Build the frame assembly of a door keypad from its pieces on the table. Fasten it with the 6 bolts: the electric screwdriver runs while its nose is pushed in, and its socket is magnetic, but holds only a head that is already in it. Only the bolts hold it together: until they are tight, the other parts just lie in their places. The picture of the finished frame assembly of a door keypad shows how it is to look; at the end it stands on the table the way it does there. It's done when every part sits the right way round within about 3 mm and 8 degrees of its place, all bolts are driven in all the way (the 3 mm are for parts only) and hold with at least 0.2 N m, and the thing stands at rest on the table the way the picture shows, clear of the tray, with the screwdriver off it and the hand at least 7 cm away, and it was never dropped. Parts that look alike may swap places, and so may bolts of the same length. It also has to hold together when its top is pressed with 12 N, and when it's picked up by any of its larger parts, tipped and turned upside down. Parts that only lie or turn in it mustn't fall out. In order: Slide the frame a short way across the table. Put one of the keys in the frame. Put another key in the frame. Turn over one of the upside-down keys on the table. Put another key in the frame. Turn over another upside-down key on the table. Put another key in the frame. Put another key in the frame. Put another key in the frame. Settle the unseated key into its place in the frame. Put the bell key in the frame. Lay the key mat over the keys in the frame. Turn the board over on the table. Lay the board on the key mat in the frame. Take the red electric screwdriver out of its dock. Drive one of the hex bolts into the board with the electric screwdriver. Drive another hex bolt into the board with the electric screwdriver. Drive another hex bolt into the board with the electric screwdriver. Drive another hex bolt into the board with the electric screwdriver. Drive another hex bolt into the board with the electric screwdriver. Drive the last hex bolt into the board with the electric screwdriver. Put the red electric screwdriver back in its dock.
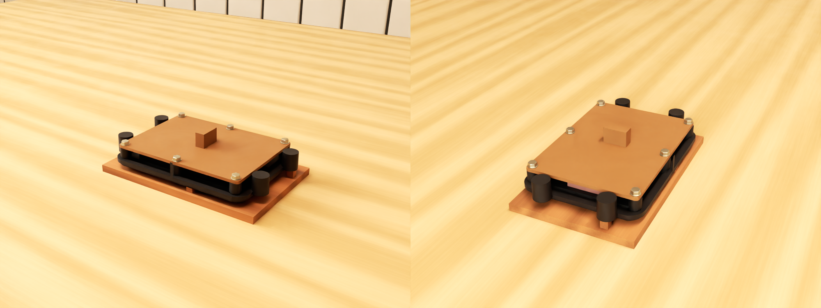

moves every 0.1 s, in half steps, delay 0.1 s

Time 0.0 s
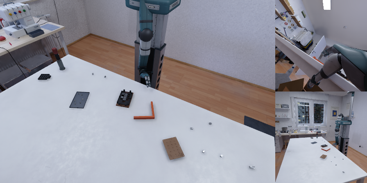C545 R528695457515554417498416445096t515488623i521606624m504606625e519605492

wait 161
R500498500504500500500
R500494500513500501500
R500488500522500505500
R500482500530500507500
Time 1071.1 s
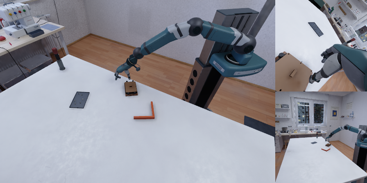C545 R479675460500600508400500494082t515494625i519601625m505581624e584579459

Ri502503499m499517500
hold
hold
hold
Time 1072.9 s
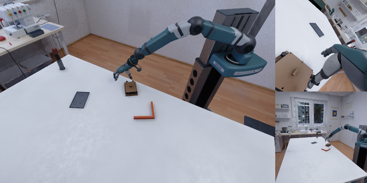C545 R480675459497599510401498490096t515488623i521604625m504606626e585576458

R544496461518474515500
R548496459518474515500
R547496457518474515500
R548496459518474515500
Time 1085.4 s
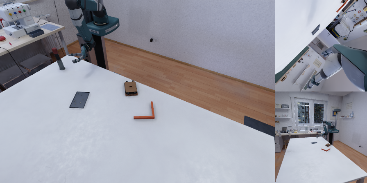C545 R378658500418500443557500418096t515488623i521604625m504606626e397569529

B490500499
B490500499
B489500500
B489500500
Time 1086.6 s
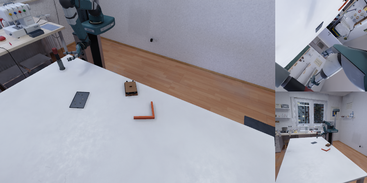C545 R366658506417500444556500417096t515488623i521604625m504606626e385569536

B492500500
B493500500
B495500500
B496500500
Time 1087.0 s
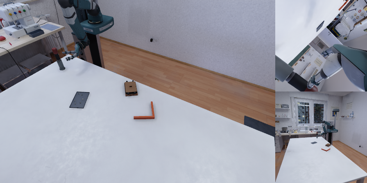C545 R363658508417500444556500417096t515488623i521604625m504606626e382569538

B496500500
B497500500
B498500500
hold
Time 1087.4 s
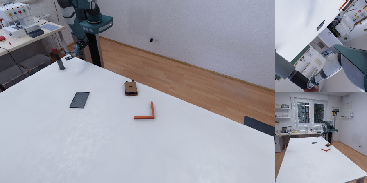C545 R362658509417500444556500417096t515488623i521604625m504606626e381569538

hold
hold
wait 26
E495500
E475500
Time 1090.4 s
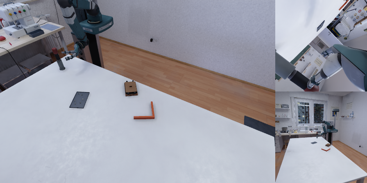C545 R362658509417500444556500417096t515488623i521604625m504606626e381569538

E444500
E410500
E384500
E371500
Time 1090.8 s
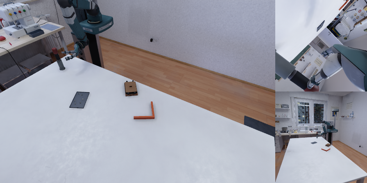C545 R362658509417500444556500417096t515488623i521604625m504606626e381569538

E375500
E394500
E426500
hold
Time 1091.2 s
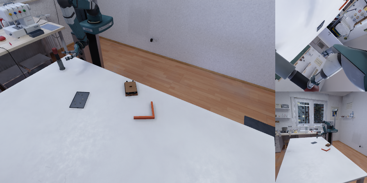C545 R362658509417500444556500417096t515488623i521604625m504606626e381569538

hold
hold
hold
hold
hold
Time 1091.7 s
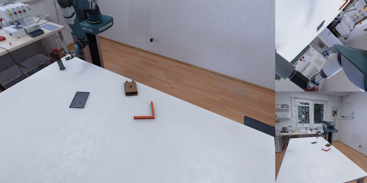C545 R362658509417500444556500417096t515488623i521604625m504606626e381569538

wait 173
R488502507500504500500
R472504517500508500500
R462506525500512500500
R458506526500512500500
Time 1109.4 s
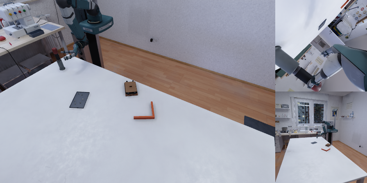C545 R358659511415500447553500415096t515488623i521604625m504606626e378569539

R454504521500514500500
R454502513500512500500
R455502504500512500500
R456502497500510500500
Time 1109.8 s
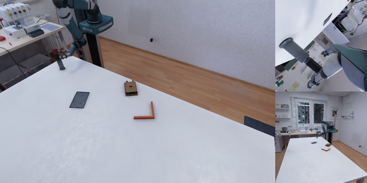C545 R348660515411500455545500411096t515488623i521604625m504606626e371571541

R456502491500508500500
R457500488500508500500
R457498488500508500500
R457498488500508500500
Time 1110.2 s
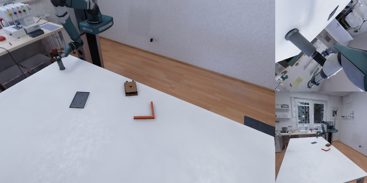C545 R338660513408500461539500408096t515488623i521604625m504606626e367569544

R460498489500506500500
R464498490500506500500
R476498494
hold
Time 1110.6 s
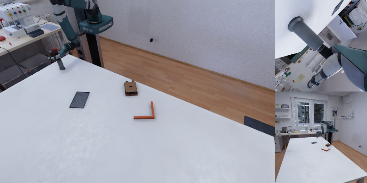C545 R330660511406499465535500406096t515488623i521604625m504606626e364568547

hold
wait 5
Ri500499500
Rt504511503i500478503m500491500
Rt511530503i500446488m501458491
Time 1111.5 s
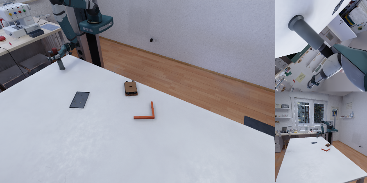C545 R330660511406499466534500406096t515488623i521603625m504606626e364568547

Rt517560492i500438458m501437462
Rt514563480i500463438m501448447
Rt507547477i500490454m501477450
Rt504521484i500502479m500495476
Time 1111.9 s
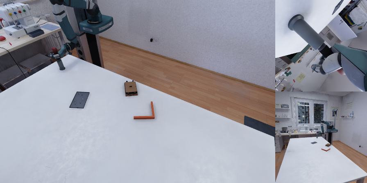C545 R330660511406499466534499406000t531542620i521538587m505544592e363568548

Rt501506493i500504490m500500491
Rt500505495i500505491m500500494
Rt500504498i500505491m500501493
Rt501503498i500505491m500501492
